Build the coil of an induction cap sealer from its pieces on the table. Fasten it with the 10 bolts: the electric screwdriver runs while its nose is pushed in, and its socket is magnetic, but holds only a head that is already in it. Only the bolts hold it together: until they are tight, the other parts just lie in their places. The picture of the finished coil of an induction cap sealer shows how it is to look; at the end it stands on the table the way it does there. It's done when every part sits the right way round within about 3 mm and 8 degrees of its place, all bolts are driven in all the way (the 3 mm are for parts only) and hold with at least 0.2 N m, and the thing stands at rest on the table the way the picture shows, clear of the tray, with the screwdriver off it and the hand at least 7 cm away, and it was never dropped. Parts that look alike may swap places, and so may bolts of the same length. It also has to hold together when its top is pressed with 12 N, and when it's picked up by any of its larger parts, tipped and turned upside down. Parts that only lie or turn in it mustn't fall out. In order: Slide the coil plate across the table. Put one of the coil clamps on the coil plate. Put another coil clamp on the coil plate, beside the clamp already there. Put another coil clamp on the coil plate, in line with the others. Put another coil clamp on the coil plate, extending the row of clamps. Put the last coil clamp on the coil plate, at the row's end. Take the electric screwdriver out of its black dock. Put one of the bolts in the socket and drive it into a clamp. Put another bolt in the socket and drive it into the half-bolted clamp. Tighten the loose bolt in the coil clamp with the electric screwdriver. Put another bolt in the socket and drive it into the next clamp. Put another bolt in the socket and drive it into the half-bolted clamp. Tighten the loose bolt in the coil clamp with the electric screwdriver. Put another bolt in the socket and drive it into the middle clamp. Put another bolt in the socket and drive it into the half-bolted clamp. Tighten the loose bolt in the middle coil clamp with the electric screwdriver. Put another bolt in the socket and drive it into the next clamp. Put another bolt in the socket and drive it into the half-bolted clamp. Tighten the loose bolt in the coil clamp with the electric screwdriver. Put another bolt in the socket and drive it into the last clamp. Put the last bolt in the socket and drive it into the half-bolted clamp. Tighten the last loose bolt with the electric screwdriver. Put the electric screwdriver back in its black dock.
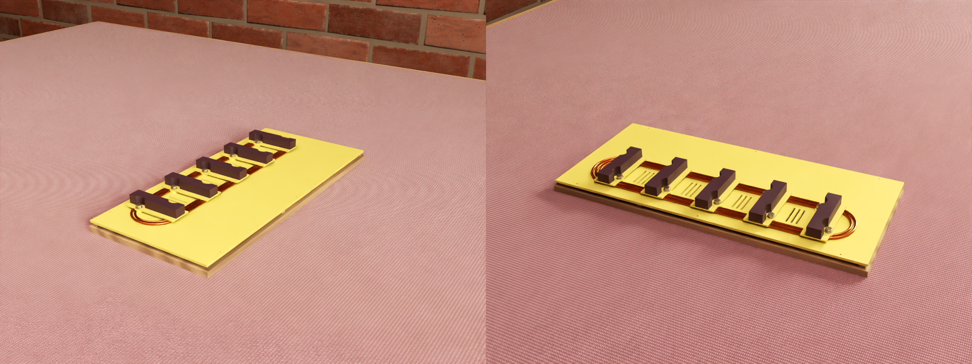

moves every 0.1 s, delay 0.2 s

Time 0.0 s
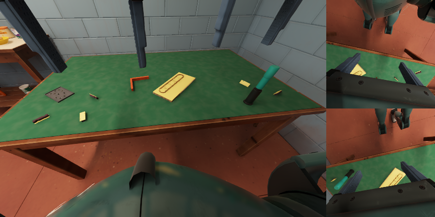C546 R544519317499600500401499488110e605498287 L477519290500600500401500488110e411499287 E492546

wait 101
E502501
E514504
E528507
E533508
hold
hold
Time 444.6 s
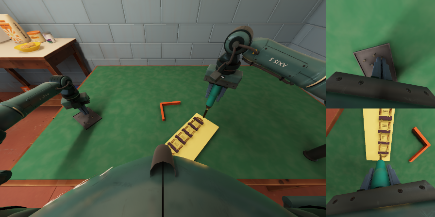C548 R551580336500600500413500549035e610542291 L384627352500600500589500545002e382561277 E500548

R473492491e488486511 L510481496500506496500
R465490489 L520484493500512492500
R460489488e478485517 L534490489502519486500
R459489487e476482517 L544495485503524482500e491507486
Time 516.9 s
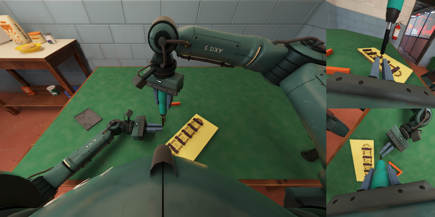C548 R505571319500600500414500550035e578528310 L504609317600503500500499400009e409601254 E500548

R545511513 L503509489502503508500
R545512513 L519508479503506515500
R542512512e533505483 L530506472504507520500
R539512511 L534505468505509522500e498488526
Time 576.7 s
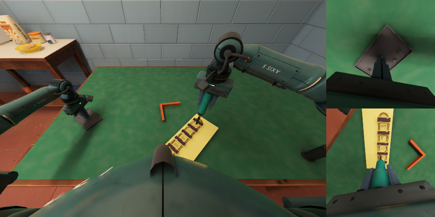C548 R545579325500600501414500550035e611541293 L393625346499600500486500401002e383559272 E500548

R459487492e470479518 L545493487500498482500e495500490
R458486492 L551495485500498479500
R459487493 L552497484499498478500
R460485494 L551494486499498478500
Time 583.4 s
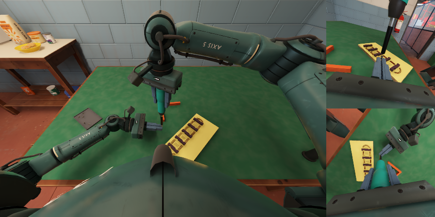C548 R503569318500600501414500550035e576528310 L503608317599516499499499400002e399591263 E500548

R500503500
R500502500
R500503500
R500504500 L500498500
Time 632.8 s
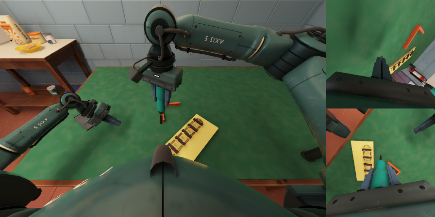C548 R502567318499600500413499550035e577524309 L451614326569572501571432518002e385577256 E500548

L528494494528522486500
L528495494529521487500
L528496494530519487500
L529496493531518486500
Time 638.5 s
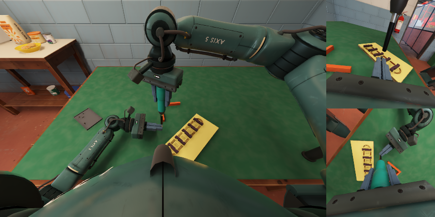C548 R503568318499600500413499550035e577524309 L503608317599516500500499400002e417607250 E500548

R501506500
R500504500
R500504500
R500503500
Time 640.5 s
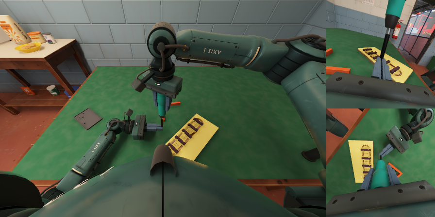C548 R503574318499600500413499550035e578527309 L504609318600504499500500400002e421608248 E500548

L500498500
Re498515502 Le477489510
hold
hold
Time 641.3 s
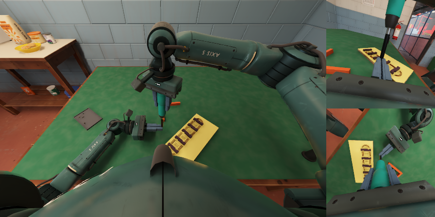C548 R503574318499600500413499550035e577531310 L504609318600503500500500400002e415606250 E500548

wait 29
L500499499501500499508
hold
hold
hold
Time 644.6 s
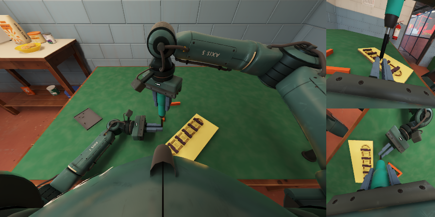C548 R503574318499600501413499550035e577531310 L504609317600503500500500400010e416606250 E500548

R500501499
R500494499
R502486499
R511489500500501500500
R523498502
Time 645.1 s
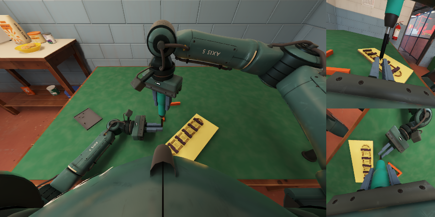C548 R503572318499600500413499550035e577530310 L504608317600502500500501400010e416606250 E500548

R535509502 L496504498499500501500
R543515502 L493507495499500503500
R543517502 L501508485500501509500
R538516502 L513507473500501516500
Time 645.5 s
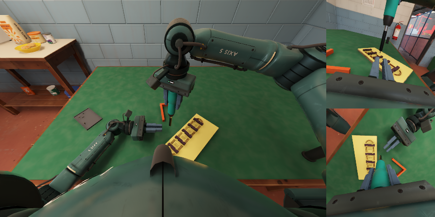C548 R515573318499600501414499551035e586531307 L503609317600503500500500400010e415606249 E500548

R527517501 L521505465500500520500
R516517500 L524505462500500522500e485491502
R507516499 L524505461500500523500
R502513500 L524505461500500522500e506502509
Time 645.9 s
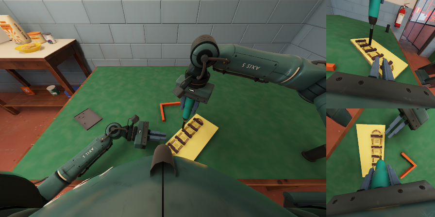C548 R529581319499600501414499551035e601536301 L509612305596527500500500400010e408603247 E500548

R500507500 L521506464500500520500
L519506469500500518500
L512510479500500513500
L507514487500500508500
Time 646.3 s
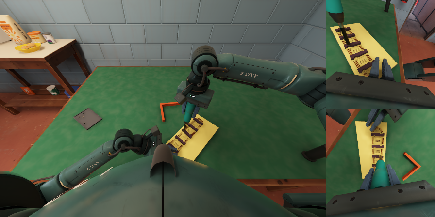C548 R530586319500600500414499551035e603539300 L518614289583555500499500400010e410603250 E500548

L503515494500500504500
L501513498
L500508500
hold
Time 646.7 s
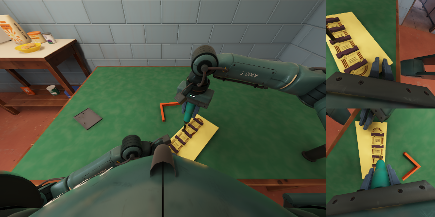C548 R530585319499600501414499551035e603539300 L522620284577564500500500400010e415606251 E500548

hold
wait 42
R500500500
R500501500
R500502500 L500501500
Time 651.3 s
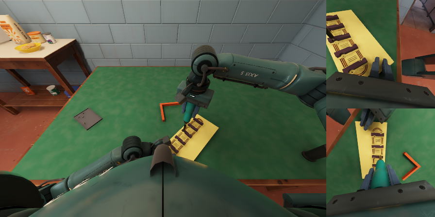C548 R530585319499600501414499551035e603539300 L521621284577564500500500400010e415606250 E500548

R500504500
R500505501 L500501500
R500505501 L500501500
R500504500 L500501500
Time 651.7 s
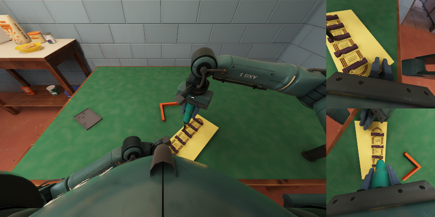C548 R530587319499600501414499551035e603539300 L521621284577564500500500400010e415606250 E500548

R500503499 L500501499
R501502500 L500502499
hold
R500499500
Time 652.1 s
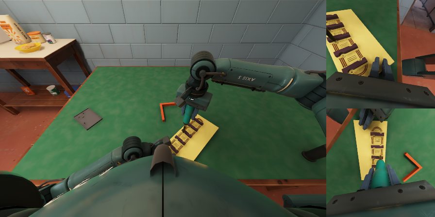C548 R530589319499600501414499551035e603540300 L521622284577564500500500400010e415606250 E500548

R499499499 L500501500
hold
R500499498
hold
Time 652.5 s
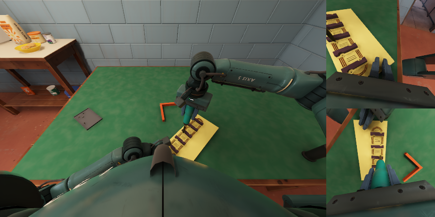C548 R530589319499600501414499551035e603541300 L521622284577564500500500400010e415606250 E500548

hold
R499499500
hold
hold
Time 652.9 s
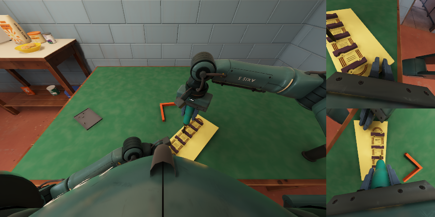C548 R530589319499600501414499551035e603541299 L521622284577564500500500400010e415606250 E500548

Re498511500 Le494495509
hold
hold
hold
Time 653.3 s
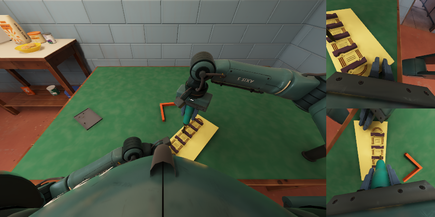C548 R530589319499600500414499551035e603542300 L522622284577564500500500400010e414605251 E500548

hold
hold
hold
hold
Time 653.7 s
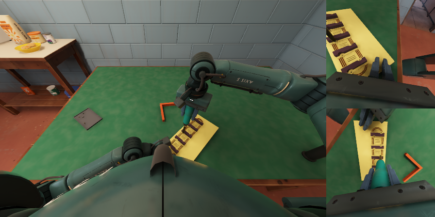C548 R530589319500600501414499551035e602544300 L522622284577564500500500400010e413604252 E500548

hold
hold
hold
hold
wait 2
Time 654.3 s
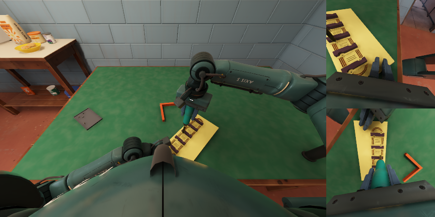C548 R530589319500600501414499551035e602544300 L522622284577564500500500400010e413604252 E500548

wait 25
R501500500 L500502500
R501501500 L500503500
R500502500 L500503500
R500502500 L499504500
R500502500
R500503500
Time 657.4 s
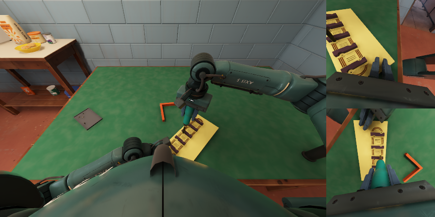C548 R530590319499600501414499551035e603544299 L522623284577564500499500400010e413604252 E500548

R500502500
L500503500
hold
hold
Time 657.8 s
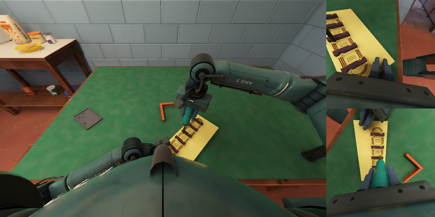C548 R530590319499600501414499551035e603544300 L522623284577563500500500400010e413604252 E500548

hold
hold
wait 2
Re499508500 Le498498504
hold
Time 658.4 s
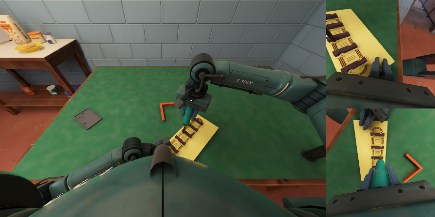C548 R530590319499600501414499551035e603544300 L522623284577563500500500400010e413604252 E500548

hold
hold
hold
L499503500
hold
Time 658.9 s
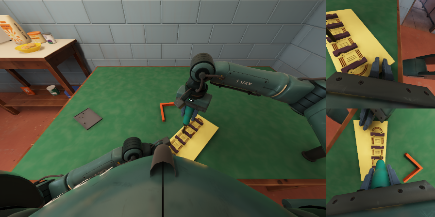C548 R530590319500600501414499551035e602546300 L522623284577563500500500400010e413604253 E500548

hold
hold
hold
hold
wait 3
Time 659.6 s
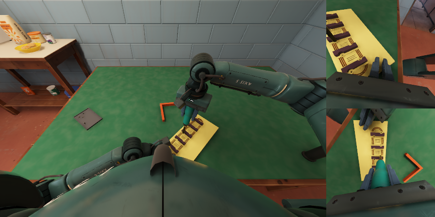C548 R530590319500600501414499551035e602546300 L521623284577563500500500400010e413604253 E500548

hold
hold
hold
hold
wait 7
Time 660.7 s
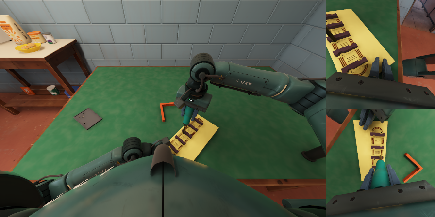C548 R530590319500600501414499551035e602546300 L521623284577563500500500400010e413604253 E500548

hold
hold
hold
hold
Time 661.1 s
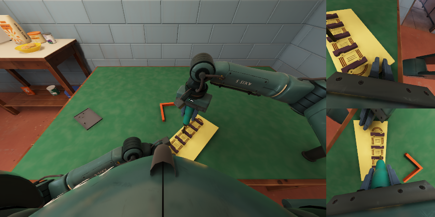C548 R530590319500600501414499551035e602546300 L521623284577563500500500400010e413604253 E500548

hold
hold
hold
hold
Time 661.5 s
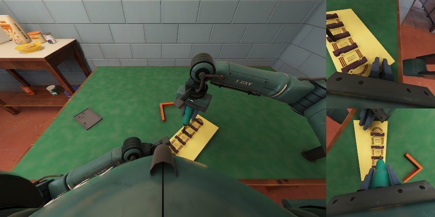C548 R530590319500600501414499551035e602546300 L521623284577563500500500400010e413604253 E500548

hold
hold
hold
hold
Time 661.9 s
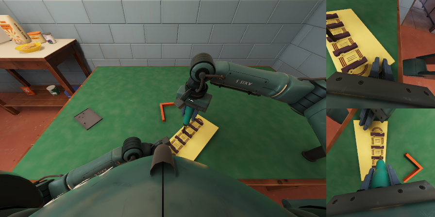C548 R530590319500600501414499551035e602546300 L521623284577564500500500400010e413604253 E500548

hold
R500500500
R500499500
R502499501
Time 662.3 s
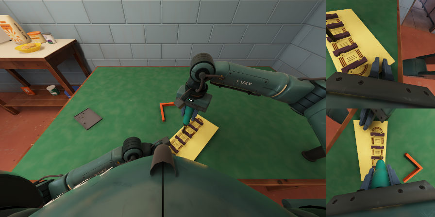C548 R530590319500600501414499551035e602546300 L521623284577564500500500400010e413604253 E500548

R503499503
hold
hold
R501499501
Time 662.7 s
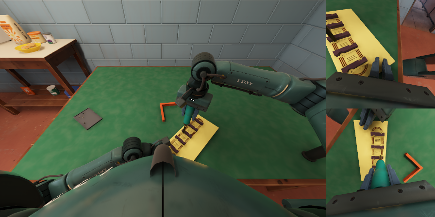C548 R530590319499600500414499551035e603546299 L521622284577564500500500400010e413604253 E500548

hold
L500504499
hold
hold
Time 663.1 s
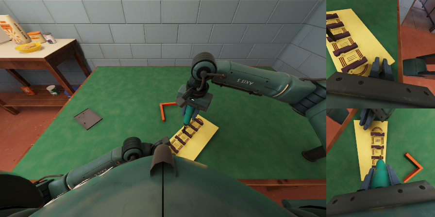C548 R531590319498600500414499551035e603546299 L521623284577563500500500400010e413604253 E500548

hold
hold
hold
hold
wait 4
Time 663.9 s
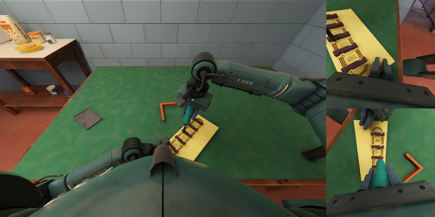C548 R531590319498600500414499551035e603546299 L522623284577563500500500400010e413604253 E500548

hold
hold
hold
hold
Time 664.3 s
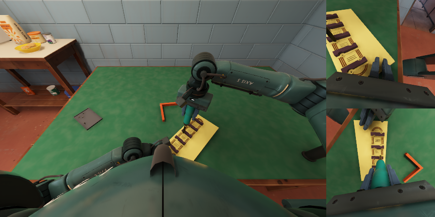C548 R531590319498600500414499551035e603546299 L522623284577563500500500400010e413604253 E500548

hold
hold
hold
hold
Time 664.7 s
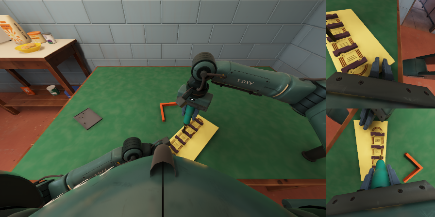C548 R531590319498600500414499551035e603546299 L522623284577563500500500400010e413604253 E500548

L500503500
hold
hold
hold
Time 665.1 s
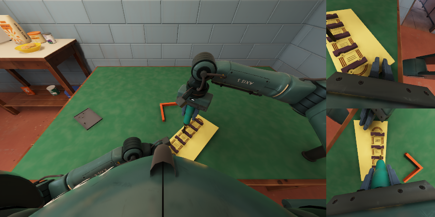C548 R531590319498600500414499551035e603546299 L522623284577563500500500400010e413604253 E500548

hold
hold
hold
hold
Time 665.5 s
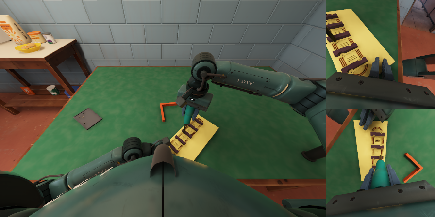C548 R531590319498600500414499551035e603546299 L522623284577563500500500400010e413604253 E500548

hold
hold
hold
hold
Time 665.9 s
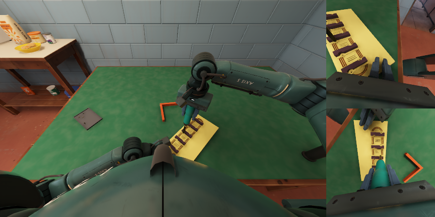C548 R531590319498600500414499551035e603546299 L522623284577564500500500400010e413604253 E500548

hold
hold
hold
hold
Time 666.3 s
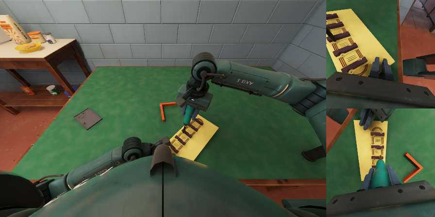C548 R531590319498600500414499551035e603546299 L522623284577564500500500400010e413604253 E500548

hold
hold
hold
hold
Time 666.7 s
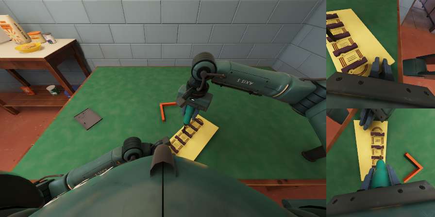C548 R531590319498600500414499551035e603546299 L522623284577564500500500400010e413604253 E500548

hold
hold
hold
hold
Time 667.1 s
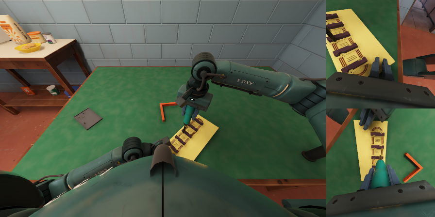C548 R531590319498600500414499551035e603546299 L522623284577564500500500400010e413604253 E500548

R500499501
R500500501
R500501501
R501502501
hold
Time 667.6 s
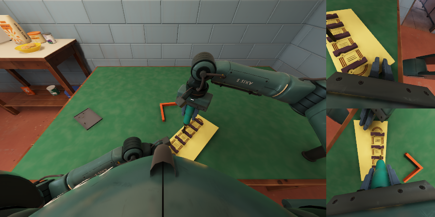C548 R530590319499600500414499551035e603546299 L522623284577564500500500400010e413604253 E500548

hold
hold
hold
hold
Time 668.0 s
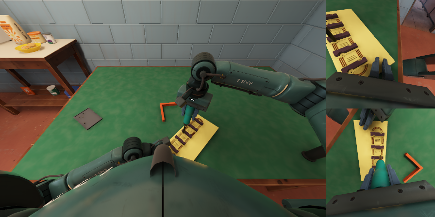C548 R530590320499600500414499551035e603546299 L522623284577564500500500400010e413604253 E500548

hold
hold
hold
hold
